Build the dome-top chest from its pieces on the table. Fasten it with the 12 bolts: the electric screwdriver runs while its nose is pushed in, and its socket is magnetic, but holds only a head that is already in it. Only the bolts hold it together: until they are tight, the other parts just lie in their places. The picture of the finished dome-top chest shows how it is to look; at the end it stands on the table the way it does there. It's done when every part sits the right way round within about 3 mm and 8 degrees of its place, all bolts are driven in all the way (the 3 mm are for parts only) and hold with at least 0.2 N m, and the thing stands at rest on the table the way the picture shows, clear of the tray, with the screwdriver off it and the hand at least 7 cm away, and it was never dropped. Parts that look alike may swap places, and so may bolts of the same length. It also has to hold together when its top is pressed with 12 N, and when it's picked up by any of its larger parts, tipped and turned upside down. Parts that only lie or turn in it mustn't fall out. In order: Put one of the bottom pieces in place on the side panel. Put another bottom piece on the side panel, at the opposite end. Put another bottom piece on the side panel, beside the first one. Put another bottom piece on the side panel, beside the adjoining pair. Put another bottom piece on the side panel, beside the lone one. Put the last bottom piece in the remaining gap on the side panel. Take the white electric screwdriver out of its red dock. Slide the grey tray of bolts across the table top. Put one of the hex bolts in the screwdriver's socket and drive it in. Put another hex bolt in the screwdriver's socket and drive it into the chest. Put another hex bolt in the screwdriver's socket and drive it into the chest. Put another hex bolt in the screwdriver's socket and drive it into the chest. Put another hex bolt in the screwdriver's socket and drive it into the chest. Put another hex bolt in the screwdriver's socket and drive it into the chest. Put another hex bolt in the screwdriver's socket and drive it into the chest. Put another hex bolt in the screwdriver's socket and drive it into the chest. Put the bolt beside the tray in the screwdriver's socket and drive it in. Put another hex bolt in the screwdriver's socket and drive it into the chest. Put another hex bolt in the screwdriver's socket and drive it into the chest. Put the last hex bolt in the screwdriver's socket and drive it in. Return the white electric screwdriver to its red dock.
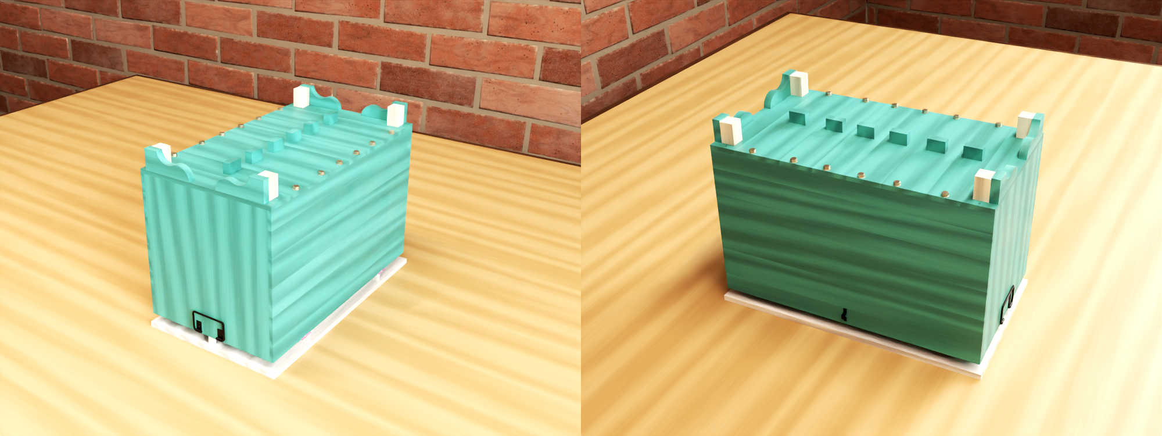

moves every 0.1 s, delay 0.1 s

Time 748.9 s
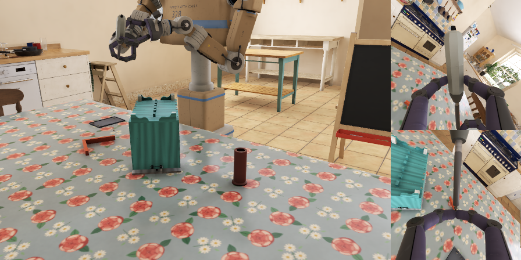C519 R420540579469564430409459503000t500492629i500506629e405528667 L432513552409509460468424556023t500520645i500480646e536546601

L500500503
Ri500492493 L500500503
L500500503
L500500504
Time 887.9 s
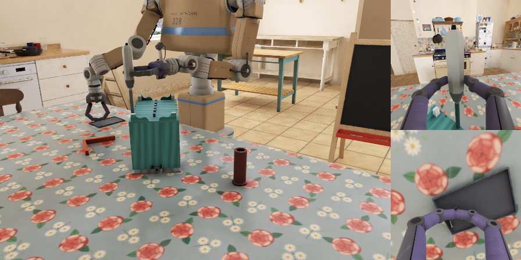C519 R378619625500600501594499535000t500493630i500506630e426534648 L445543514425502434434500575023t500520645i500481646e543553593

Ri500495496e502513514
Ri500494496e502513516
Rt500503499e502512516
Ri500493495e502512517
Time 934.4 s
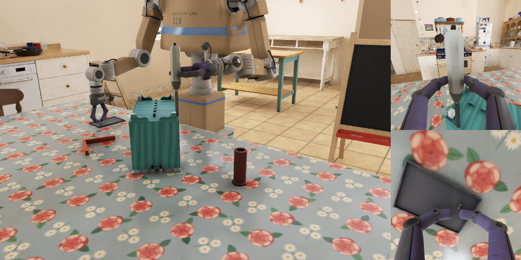C519 R380619624500600499469499405010t500487630i500513630e425549674 L484543506423503437437500577023t500521645i500481646e571553595

hold
hold
hold
hold
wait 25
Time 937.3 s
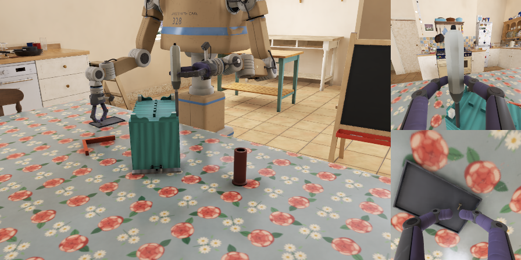C519 R380619624500600499469499405010t500487630i500513630e425549674 L484543506423503437437500577023t500521645i500481646e571553595

R501498499500503500500t500501499i500498499
R502497497500507500500t500503499i500495498
R503497495500510500500t500504497i500492496
R504500495500511501500t500504498
R503502496500509501500t500498501i500503502
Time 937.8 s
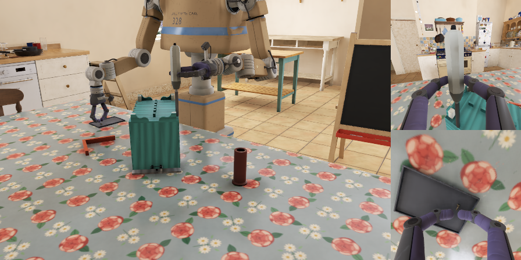C519 R381619622500600499459499409002t500490628i500508628e426548672 L484543506423503437437500577023t500521645i500481646e571553595

R502501499500505500500
Rt500497502i500505503
hold
R501499500
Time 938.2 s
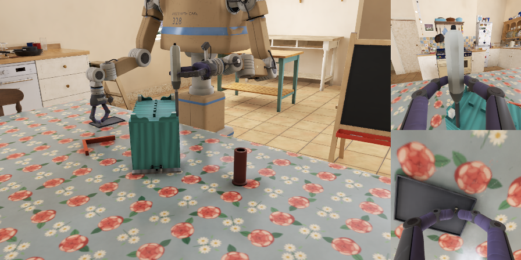C519 R381619622500600499453499412007t500487630i500512630e426548672 L484543506423503437437500577023t500521645i500481646e571553595

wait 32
R500499501
R500500502500502500500
R500502503500505500500
R500504502500506500500
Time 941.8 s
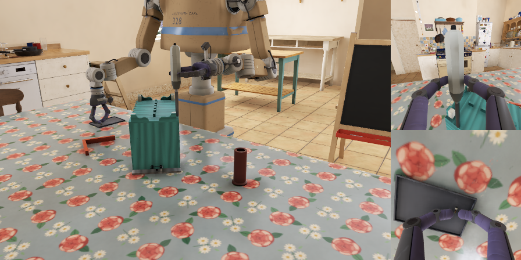C519 R381620622500600499452499412008t500487630i500512630e426548672 L484543506423503437437500577023t500521645i500481646e571553595

R501504501500505500500
R501503500
R501502501
R500502500
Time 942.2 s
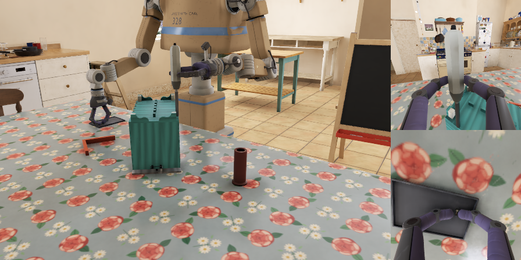C519 R381622622500600499447500415008t500487630i500512630e426548671 L484543506423503437437500577023t500521645i500481646e571553595

hold
Rt500500501i500501501
R501501501
hold
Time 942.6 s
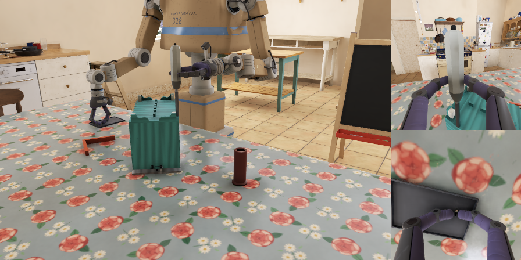C519 R381622622500600499447499415007t500488629i500511630e425548671 L484543506423503437437500577023t500521645i500481646e571553595

R501500501t500505501i500496501
hold
hold
Rt500504500i500495500
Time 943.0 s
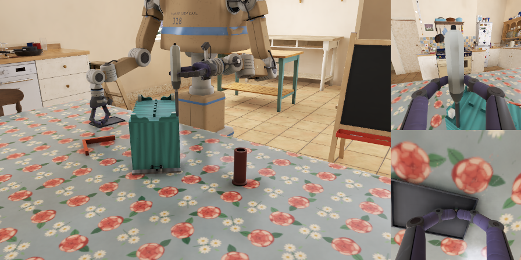C519 R381622622500600499447499415000t500492630i500508630e425548671 L484543506423503437437500577023t500521645i500481646e570553595

Rt500500499i500498499
Rt500502498i500495497
hold
Re496499502
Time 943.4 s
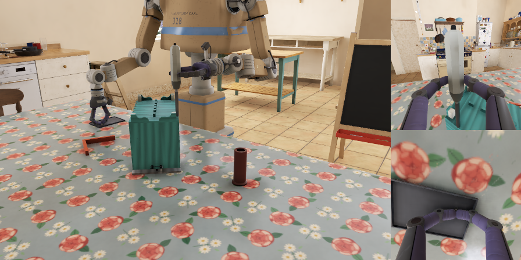C519 R381622622500600499447499415000t500493629i500507630e425548671 L484543506423503437437500577023t500521645i500481646e571553595

R501500502t500503498i500495498
R501497502t500504498i500494497
R501494502
R500491501i500493496
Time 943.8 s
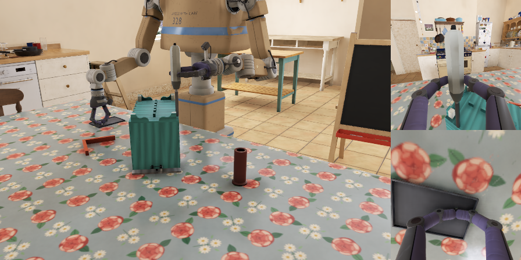C519 R381621622500600499447499415000t500493629i500507630e425548672 L484543506423503437437500577023t500521645i500481646e571553595

R501490501
R501492500
hold
R500498500
